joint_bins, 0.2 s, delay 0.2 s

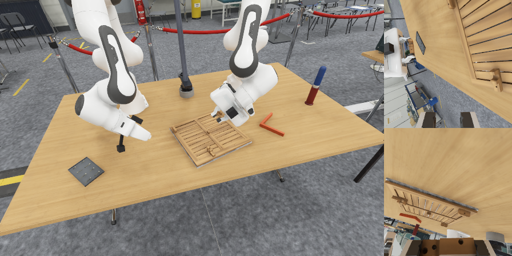R joints -4 9 1 140 47 55 -164, 489 -290 900, -16 61 -78, -83 -50 -22, 53. L joints 10 15 16 129 83 44 -51, 530 29 950, 0 -81 -58, 13 58 -80, 26. Camera 1155 -205 1467, -74 14 -65, 23 97 -5

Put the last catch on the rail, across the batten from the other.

146 132 129 124 154 121 131 136 129 130 129 127 129 127 127 82
